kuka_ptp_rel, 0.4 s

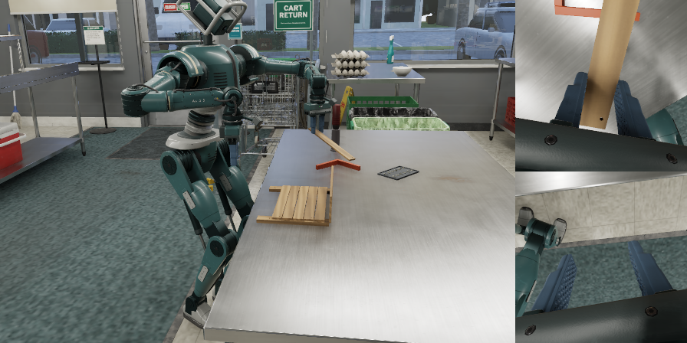R joints 62 75 -65 119 83 -91 13, 373 -334 173, 0 0 -100, 50 -87 0, 56. L joints 77 58 -86 115 81 -87 27, 407 240 151, 0 0 -100, -50 -87 0, 30. Torso joints 403. Base. Camera 1245 -1571 631, -51 80 -32, 85 53 -2

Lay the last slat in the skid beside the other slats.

R: PTP_REL {A1 0.05, A2 -0.04, A3 0.02, A4 0.14, A5 -0.02, A6 -0.11, A7 0.17}
L: PTP_REL {A1 -0.03, A2 0.16, A3 0.01, A4 0.07, A5 0.00, A6 0.08, A7 -0.08}
L: GRIP(0.0)
SET_base({forward 10.0, left -35.5, turn_left 3.13})
